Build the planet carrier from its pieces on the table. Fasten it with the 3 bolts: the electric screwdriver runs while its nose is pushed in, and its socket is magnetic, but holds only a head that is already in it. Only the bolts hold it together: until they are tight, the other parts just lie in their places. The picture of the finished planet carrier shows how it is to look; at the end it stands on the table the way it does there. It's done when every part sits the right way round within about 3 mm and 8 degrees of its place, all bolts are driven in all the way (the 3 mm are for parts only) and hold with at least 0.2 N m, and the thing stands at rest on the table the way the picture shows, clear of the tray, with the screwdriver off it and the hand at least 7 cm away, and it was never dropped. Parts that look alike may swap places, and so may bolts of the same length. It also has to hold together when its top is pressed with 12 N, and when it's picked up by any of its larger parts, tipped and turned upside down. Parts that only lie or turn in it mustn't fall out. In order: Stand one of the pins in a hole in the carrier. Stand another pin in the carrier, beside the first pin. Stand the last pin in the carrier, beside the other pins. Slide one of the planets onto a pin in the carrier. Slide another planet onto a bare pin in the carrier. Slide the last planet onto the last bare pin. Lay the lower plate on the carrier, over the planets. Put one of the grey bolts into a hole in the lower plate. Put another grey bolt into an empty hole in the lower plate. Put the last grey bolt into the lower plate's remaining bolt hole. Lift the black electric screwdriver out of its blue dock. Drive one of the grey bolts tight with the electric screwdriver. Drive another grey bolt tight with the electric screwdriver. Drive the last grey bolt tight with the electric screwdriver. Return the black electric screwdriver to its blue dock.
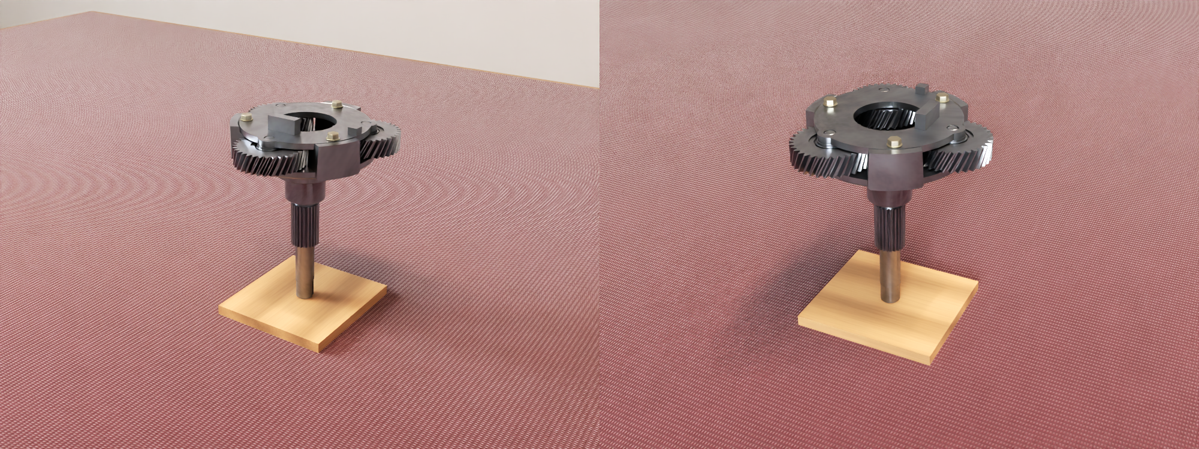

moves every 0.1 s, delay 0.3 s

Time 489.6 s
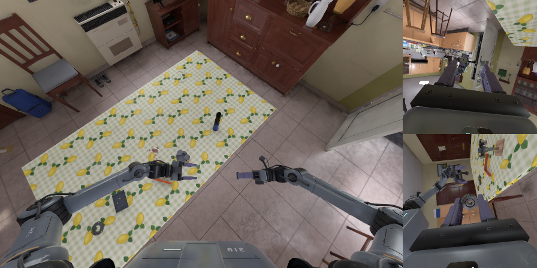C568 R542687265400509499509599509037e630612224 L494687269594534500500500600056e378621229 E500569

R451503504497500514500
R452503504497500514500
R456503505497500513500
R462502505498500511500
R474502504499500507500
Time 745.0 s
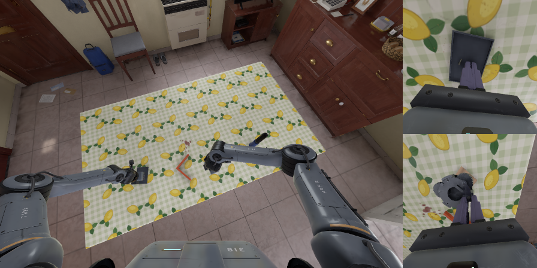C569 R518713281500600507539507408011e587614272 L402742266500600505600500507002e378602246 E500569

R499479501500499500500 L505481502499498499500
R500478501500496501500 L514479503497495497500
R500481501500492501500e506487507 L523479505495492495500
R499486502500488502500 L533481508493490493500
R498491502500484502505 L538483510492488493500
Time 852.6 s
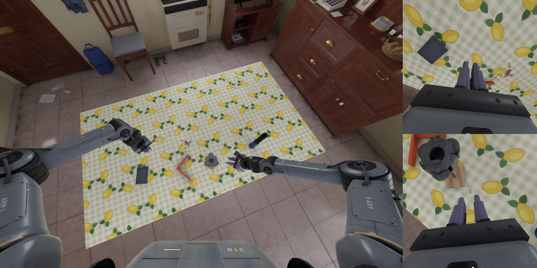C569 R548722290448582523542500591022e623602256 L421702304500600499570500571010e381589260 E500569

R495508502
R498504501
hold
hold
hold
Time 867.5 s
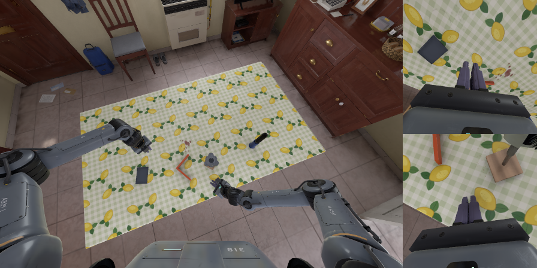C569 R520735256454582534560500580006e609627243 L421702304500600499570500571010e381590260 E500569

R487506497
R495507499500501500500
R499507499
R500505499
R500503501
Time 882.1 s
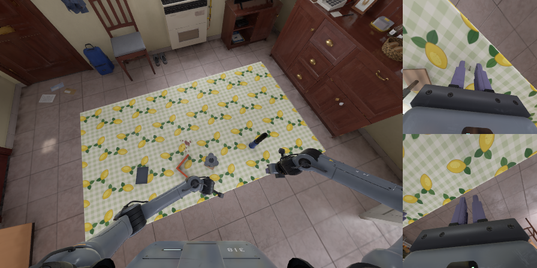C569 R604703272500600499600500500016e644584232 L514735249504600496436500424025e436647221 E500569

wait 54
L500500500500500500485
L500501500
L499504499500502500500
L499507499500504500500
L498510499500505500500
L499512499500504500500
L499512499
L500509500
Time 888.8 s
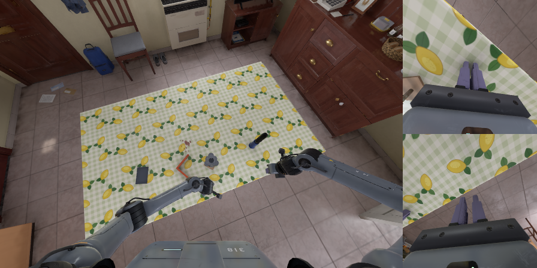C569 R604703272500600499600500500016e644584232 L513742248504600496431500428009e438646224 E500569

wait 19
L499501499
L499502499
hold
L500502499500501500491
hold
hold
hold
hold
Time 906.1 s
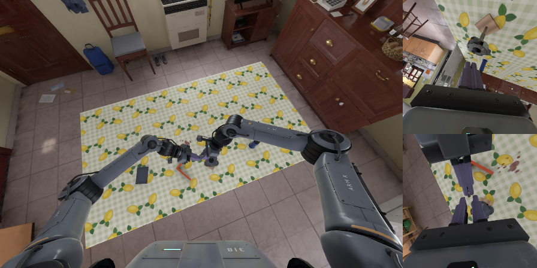C569 R506688290459588476495525597016e597598278 L501692288576564488494525597002e400626245 E500569

hold
R500500501500500500484
hold
R500500500
hold
hold
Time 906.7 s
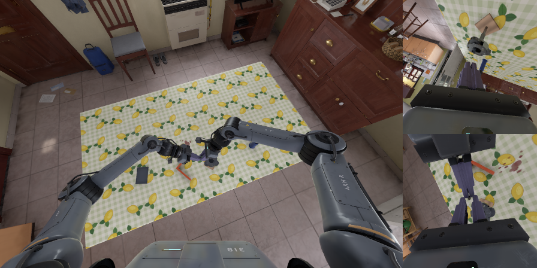C569 R505689289459588476495525597016e596598278 L501692288576564488494525597002e400626245 E500569

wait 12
L500500500500500500514
L500500500500500500508
hold
hold
hold
hold
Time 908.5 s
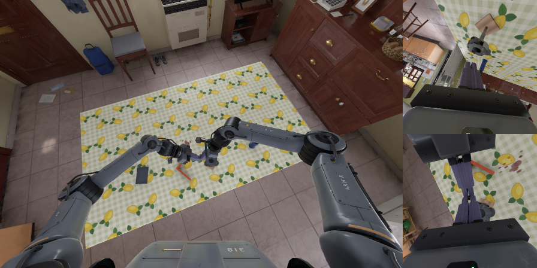C569 R505689289459588476495525597006e596598278 L501692288576564488494525597002e400626245 E500569

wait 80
L500499500
R501498501 L498498501
R502495502 L494496501
R505492503500501499500 L485494503501501502500
R509493503500502497500 L475495504502501505500
R512498503501504494500 L465499507503501509500
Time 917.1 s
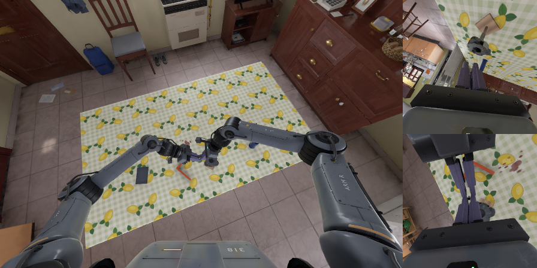C569 R506689289459588476495525597006e596598278 L501692288576564488494525597009e400626245 E500569

R515504503502506491500 L456505508503502513500
R517510503503508489500 L450509509504503515500
R519515502503510488500 L448510511505503517500
R519517501503511487500 L447511511505503518500
R519517502504510487500 L447511511504503518500
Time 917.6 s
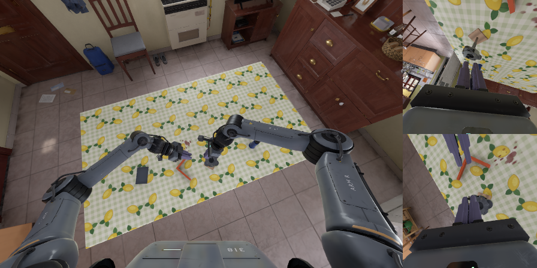C569 R511687291465591479503523597006e598596278 L485691291566574489493520598009e392620246 E500569

R518517503505510488500 L446511511504503518500
R518517502505511488500 L446511511504503518500
R518518501505510489500 L446510511504503518500
R516519502505509490500 L446509512504503518500
R511519501504507493500 L450508510503503516500
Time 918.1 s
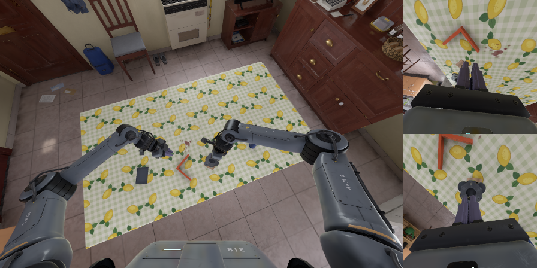C569 R522696292484598491526513596006e596598278 L456697297538592494494509599009e385611247 E500569

R507518500502504495500 L455507509503503515500
R504515500501502497500 L467505506502503512500
R501510500 L479503504501502507500
L490502503501500503500
R500501500 L497501501500500502500
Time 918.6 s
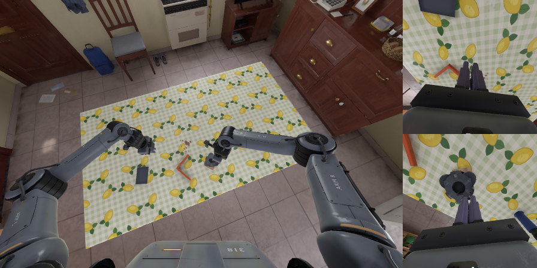C569 R529706293500600500542501591006e592602278 L427702303507600499499501600009e382606249 E500569

hold
L501500500500500500500
hold
hold
hold
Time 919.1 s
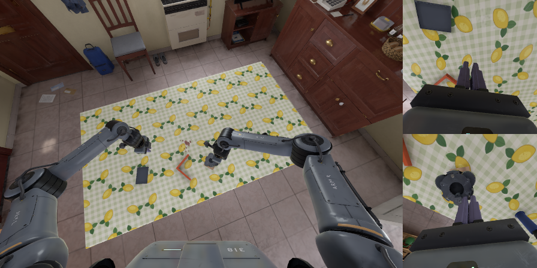C569 R529709293501600500542500591006e591603278 L422703304500600500500500600009e382606249 E500569

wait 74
R500501500
R500504500500500501500
R500506500
R501506500500500501500
R500504500500500502500
R500502500
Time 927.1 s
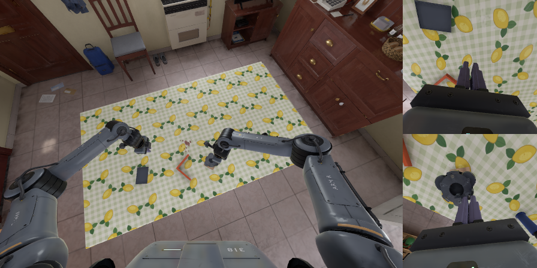C569 R529711293500600500542500591006e591604277 L422703304500600500500500600009e382606249 E500569

hold
hold
hold
hold
hold
hold
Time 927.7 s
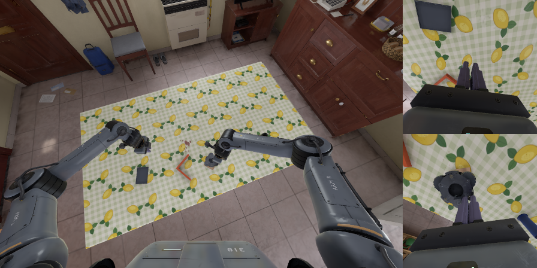C569 R529712293498600500542501591006e592604277 L422703304500600500500500600009e382606249 E500569

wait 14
R500502500
hold
R501502500
hold
hold
hold
R500500500
hold
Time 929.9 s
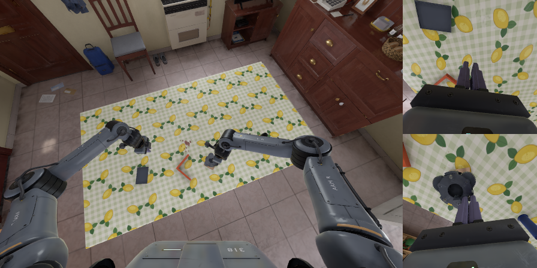C569 R529713293498600500542501591006e592605276 L422703304500600500500500600009e382606249 E500569

hold
hold
R500501499
hold
hold
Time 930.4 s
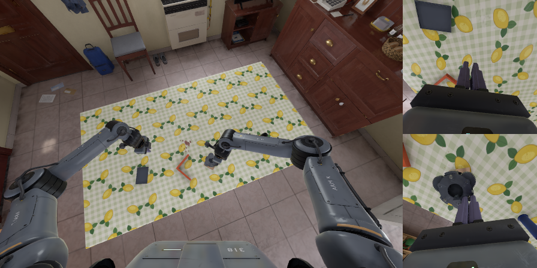C569 R529713293498600500542501591006e592605276 L422703304500600500500500600009e382606249 E500569

R501500500
hold
R500500500
hold
R500501500
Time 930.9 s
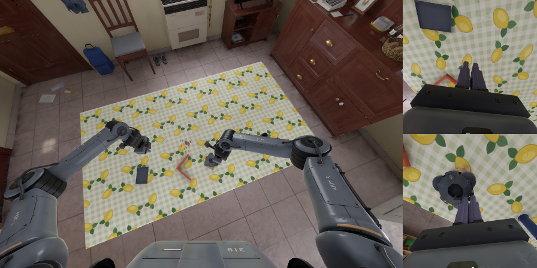C569 R529713293498600500542501591006e592605276 L422703304500600500500500600009e382606249 E500569

hold
hold
hold
hold
hold
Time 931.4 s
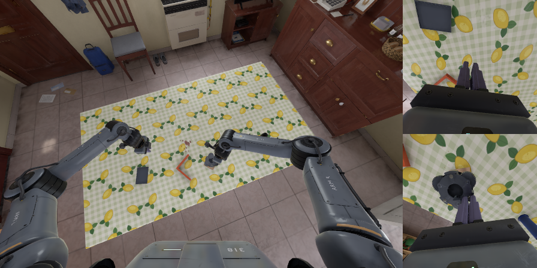C569 R529713293498600500542501591006e592605276 L422703304500600500500500600009e382606249 E500569

hold
hold
hold
hold
hold
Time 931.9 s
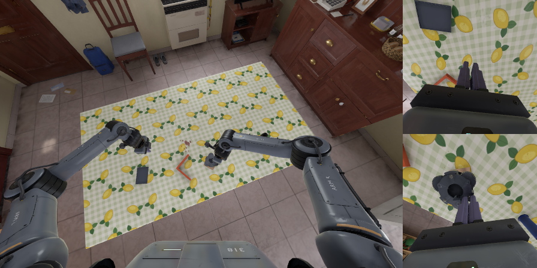C569 R529713293498600500542501591006e592605276 L422703304500600500500500600009e382606249 E500569

hold
hold
hold
hold
hold
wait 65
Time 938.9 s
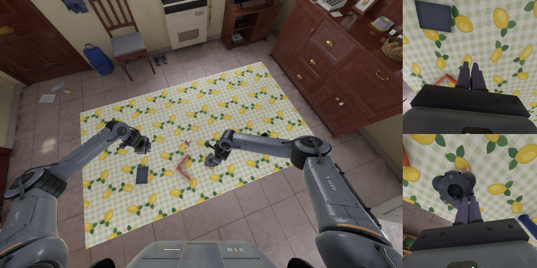C569 R529713293498600500542501591006e592605276 L422703304500600500500500600009e382606249 E500569

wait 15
R500500500500500500515
R500500500500500500505
hold
hold
hold
hold
hold
hold
hold
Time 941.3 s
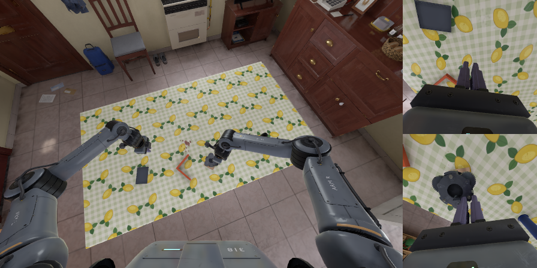C569 R529713293498600500542501591011e592605276 L422703304500600499500501600009e382606249 E500569

hold
hold
hold
hold
hold
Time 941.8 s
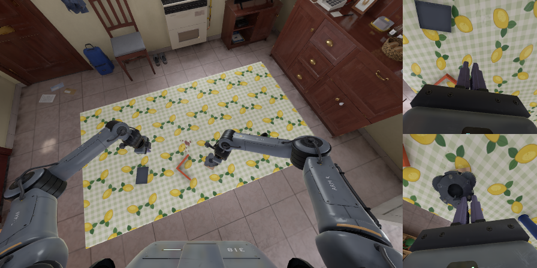C569 R529713293498600500542501591011e592605276 L422703304500600500500500600009e382606249 E500569

hold
hold
hold
hold
hold
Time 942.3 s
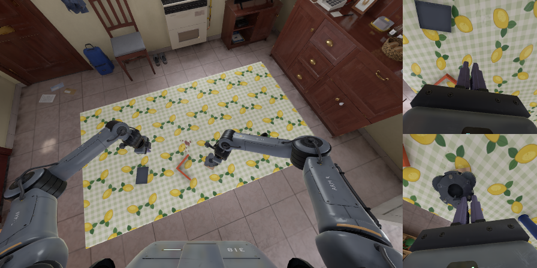C569 R529713293498600500542501591011e592605276 L422703304500600500500500600009e382606249 E500569

hold
hold
hold
hold
hold
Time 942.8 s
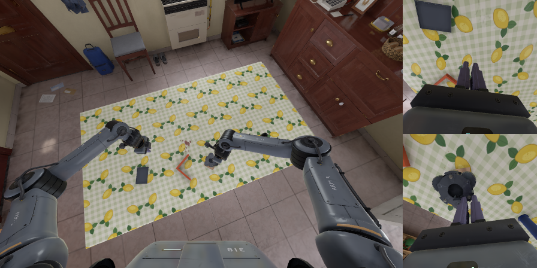C569 R529713293498600500542501591011e592605276 L422703304500600500500500600009e382606249 E500569

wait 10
R500499500
R500496500
R500491501
R500485501
R502479501e506487505
R508474503
R516472506500500499540
R524472510500500499540
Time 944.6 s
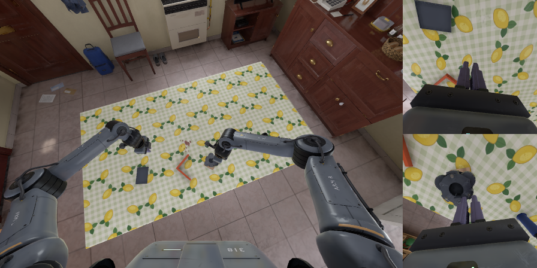C569 R529709293498600500542501591011e593603277 L422703304500600500500500600009e382606249 E500569

R531473513499500500540
R536474515499500500540
R538475516500500500540
R539477517500500500540
R539479517500500500529
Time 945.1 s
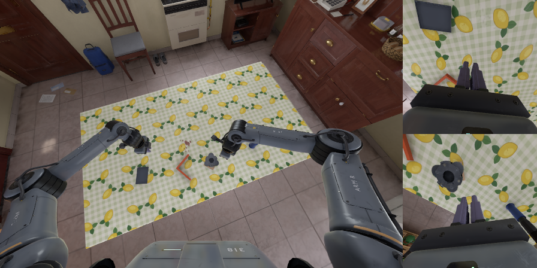C569 R542692298498600500542501591015e607590276 L422703304500600500500500600009e382606249 E500569

R540481518
R541482518500500499500
R542484518
R543486519
R544488519
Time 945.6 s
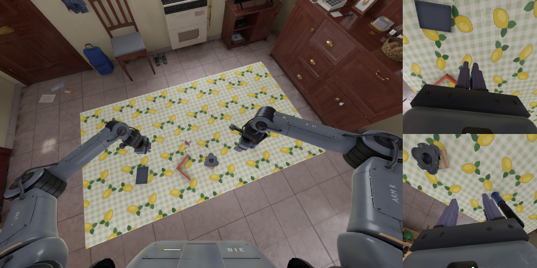C569 R564680308498600500542500591066e621581269 L422703304500600500500500600009e382606249 E500569

R542489518
R541494517
R539499517
R532504514500500499500e501496500
R522507509 Le499497502
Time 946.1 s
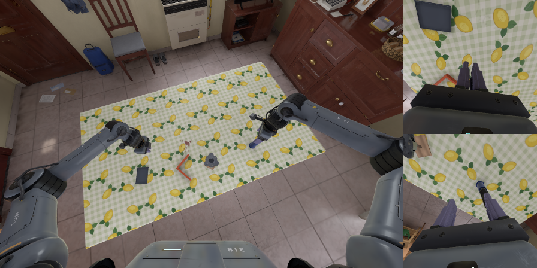C569 R588673318499600500542500591066e628575263 L422703304500600500500500600009e382606249 E500569

R511507504
R504506501
hold
hold
R500500500
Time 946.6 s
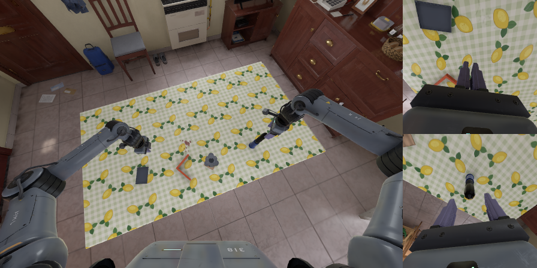C569 R600675323499600500542500591066e628575263 L422702304500600500500500600009e382605250 E500569

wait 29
R500500500500500500485
R500503500
R500506500
R500512500500499500500
R499518500500498500500
R498523500500498500500
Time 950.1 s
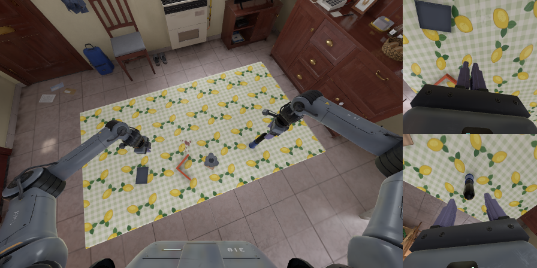C569 R600677323500600500542500591066e628575263 L422703304500600500500500600009e382605250 E500569

R499525500500498500500
R499526500500498500500
R499526499500498500500
R500524499500498500500
R500522499
